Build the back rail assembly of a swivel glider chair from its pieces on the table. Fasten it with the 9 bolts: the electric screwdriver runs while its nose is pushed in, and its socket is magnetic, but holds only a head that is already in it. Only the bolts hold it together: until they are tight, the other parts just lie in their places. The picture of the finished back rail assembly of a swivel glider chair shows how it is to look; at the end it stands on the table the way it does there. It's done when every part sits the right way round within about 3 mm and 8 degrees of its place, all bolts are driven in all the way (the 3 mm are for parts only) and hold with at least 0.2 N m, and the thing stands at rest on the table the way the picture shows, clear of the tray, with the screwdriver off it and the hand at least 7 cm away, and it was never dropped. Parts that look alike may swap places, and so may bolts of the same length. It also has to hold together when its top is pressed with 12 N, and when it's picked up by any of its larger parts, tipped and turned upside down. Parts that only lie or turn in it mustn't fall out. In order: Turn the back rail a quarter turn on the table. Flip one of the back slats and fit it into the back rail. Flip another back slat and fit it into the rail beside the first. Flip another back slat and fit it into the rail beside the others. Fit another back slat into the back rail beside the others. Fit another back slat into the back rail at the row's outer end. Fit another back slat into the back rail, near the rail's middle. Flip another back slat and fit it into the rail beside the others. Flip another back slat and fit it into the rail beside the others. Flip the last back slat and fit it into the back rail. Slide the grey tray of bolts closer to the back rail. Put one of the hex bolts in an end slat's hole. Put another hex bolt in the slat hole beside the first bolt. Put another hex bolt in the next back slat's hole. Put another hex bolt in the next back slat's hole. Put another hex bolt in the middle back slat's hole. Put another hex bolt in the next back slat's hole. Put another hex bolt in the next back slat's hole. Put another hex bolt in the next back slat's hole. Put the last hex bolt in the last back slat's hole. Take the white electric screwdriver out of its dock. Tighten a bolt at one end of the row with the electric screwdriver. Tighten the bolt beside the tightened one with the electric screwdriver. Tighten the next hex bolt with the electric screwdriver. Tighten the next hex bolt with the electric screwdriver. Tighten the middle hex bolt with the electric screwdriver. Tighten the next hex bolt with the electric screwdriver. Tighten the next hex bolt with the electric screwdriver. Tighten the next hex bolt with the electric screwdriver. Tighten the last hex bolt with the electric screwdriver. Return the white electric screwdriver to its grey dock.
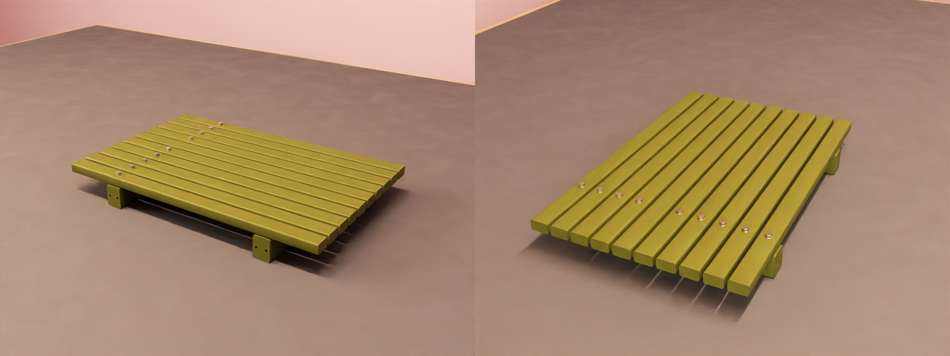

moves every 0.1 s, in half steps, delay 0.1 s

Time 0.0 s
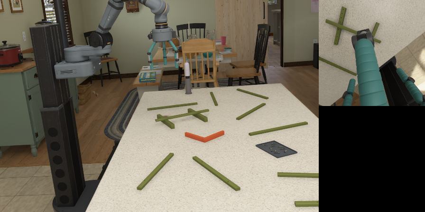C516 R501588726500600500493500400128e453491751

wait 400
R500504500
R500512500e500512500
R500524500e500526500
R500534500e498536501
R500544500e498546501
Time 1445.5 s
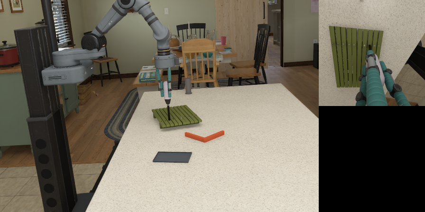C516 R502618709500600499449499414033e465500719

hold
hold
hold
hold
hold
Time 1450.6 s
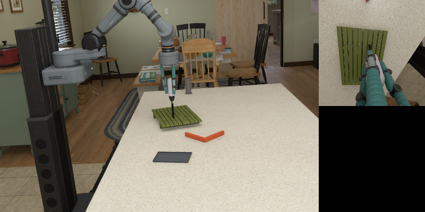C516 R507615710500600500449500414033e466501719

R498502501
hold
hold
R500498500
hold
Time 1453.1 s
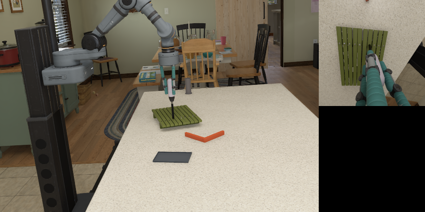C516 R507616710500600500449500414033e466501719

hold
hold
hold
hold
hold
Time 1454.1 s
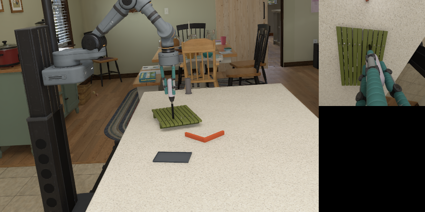C516 R507616710500600500449500414033e466501719

hold
hold
hold
hold
hold
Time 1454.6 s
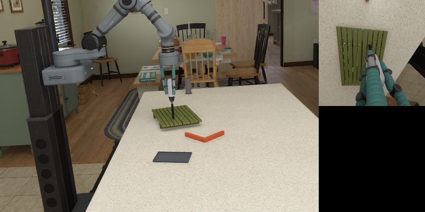C516 R507616710500600500449500414033e466501719

hold
hold
hold
hold
hold
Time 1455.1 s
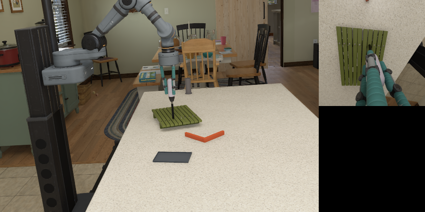C516 R507616710500600500449500414033e466501719

hold
R500502500
R500506500
R500508500
R498510501
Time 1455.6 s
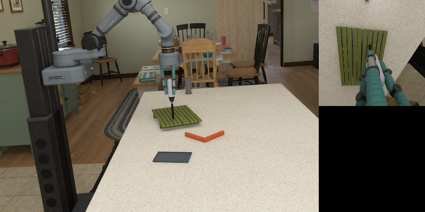C516 R507616710500600500449500414033e466501719

hold
hold
hold
R500508500
hold
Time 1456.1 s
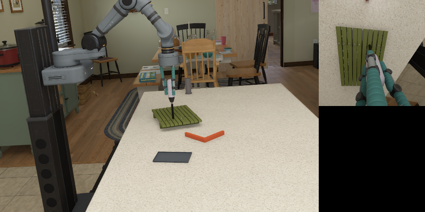C516 R507616710500600500449500414033e466501719

hold
R500508500
hold
hold
hold
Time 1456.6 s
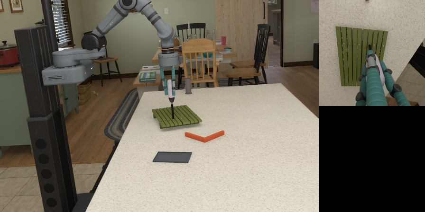C516 R507617710500600500449500414033e467501719

R500508500
hold
hold
R500508500
hold
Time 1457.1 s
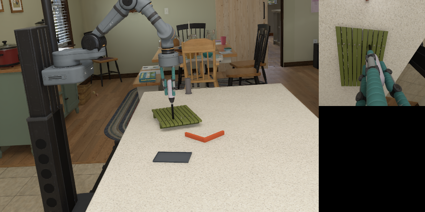C516 R507617710500600500449500414033e467502719

hold
hold
hold
hold
hold
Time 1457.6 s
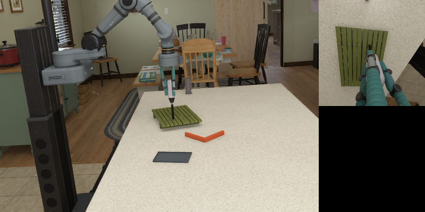C516 R507617710500600500449500414033e467502719

hold
hold
R500508500
R500510500
R500510500
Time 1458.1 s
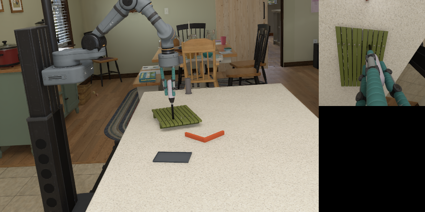C516 R507617710500600500449500414033e467502719

R500510500
R500510500
R500510500
R500512500
hold
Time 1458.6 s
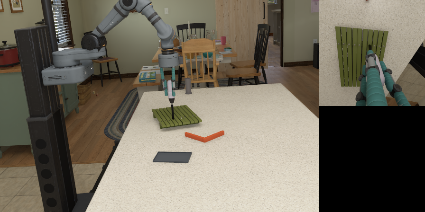C516 R507618710500600500449500414033e467502719

hold
hold
R500512500
hold
hold
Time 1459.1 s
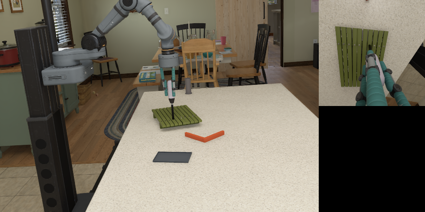C516 R507618710500600500449500414033e467502719

R500512500
hold
hold
R500512500
hold
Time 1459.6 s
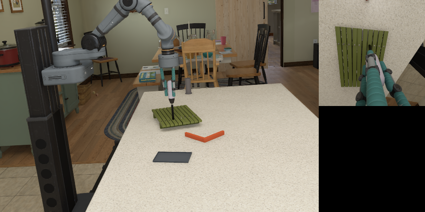C516 R507618710500600500449500414033e467502719

R500512500
hold
R500512500
hold
R500512500
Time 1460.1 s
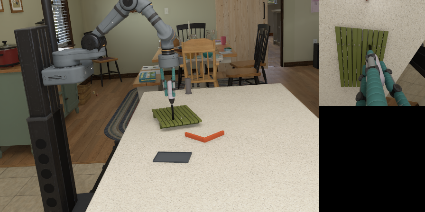C516 R507618710500600500449500414033e467502719

hold
R500512500
hold
R500512500
hold
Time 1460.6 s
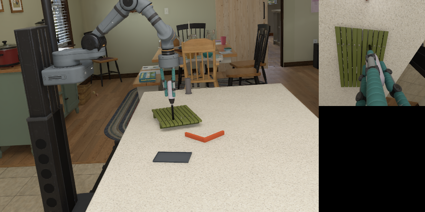C516 R507618710500600500449500414033e467502719

hold
R500514500
hold
R500512500
hold
